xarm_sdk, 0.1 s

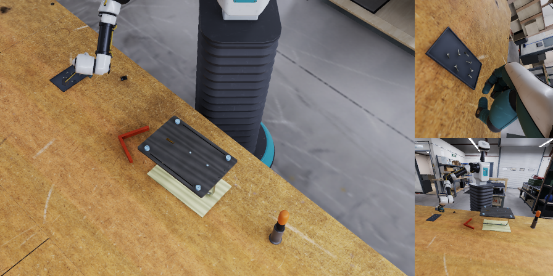R 53 -639 66, -26 27 -93, -78 -62 4, 0, tips 18 36 106, 19 58 108, 6 43 75, -10 40 66, -21 39 60. Base. Camera 1559 -275 1703, -58 7 -81, 5 100 5
arm.set_servo_cartesian([52.7, -639.4, 66.1, 177.6, 21.6, -52.6])
arm.set_gripper_position(0)
arm.move_thumb(17.7, 36.0, 106.2)
arm.move_index(18.7, 58.4, 108.2)
arm.move_middle(6.4, 43.4, 74.6)
arm.move_ring(-9.7, 39.8, 66.3)
arm.move_little(-21.3, 39.2, 59.6)
base.move(0.0, 0.0, 0.0)

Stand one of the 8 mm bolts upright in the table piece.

arm.set_servo_cartesian([27.5, -662.0, 56.9, 177.9, 16.0, -60.5])
arm.move_thumb(17.6, 35.9, 106.2)
arm.move_index(18.7, 58.5, 108.2)
arm.move_middle(6.4, 43.4, 74.8)
arm.move_ring(-9.8, 39.9, 66.6)
arm.move_little(-21.5, 39.0, 60.1)
base.move(-0.1, -0.1, 0.0)
